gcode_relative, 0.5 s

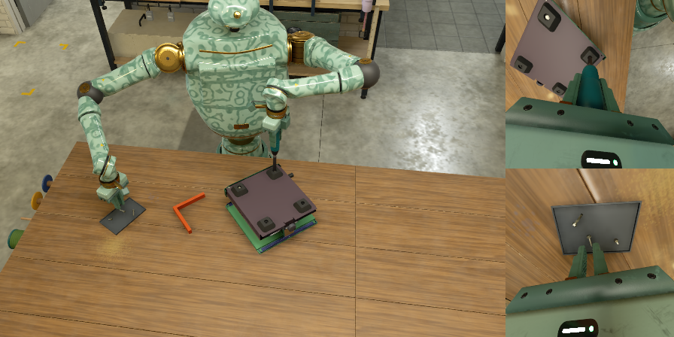R 404 -478 44, 1 0 -100, 84 -55 0, 13. L 367 110 270, 1 -1 -100, -83 56 -1, 31. Base. Camera 1527 -38 1385, -68 4 -73, 9 100 -3

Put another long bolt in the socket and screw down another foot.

T2 G91 G1 X3.6 Y-1.2 Z0.1 A0.0 B0.0 C0.0 S21.4
